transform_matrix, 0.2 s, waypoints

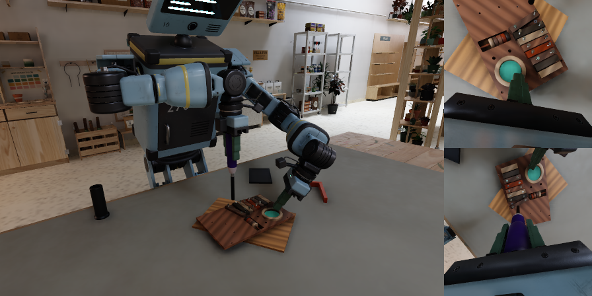R 447 -39 220, 0 1 -100, 100 -8 0, 34. L 533 73 44, -35 -41 -84, -76 64 0, 0. Base. Camera 1022 -445 472, -80 51 -31, 55 83 -3
right matrix: 0.075 0.997 0.004 0.447 0.997 -0.075 0.005 -0.039 0.005 0.003 -1.000 0.220; gripper: 0.034
left matrix: -0.544 -0.764 -0.347 0.533 -0.646 0.645 -0.408 0.073 0.536 0.002 -0.844 0.044; gripper: 0.000
base: 0.000 0.000 0.000

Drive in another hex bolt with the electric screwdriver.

right matrix: 0.077 0.997 0.004 0.448 0.997 -0.077 0.004 -0.039 0.004 0.004 -1.000 0.221; gripper: 0.020
left matrix: -0.543 -0.768 -0.341 0.531 -0.655 0.641 -0.400 0.074 0.526 0.006 -0.851 0.036
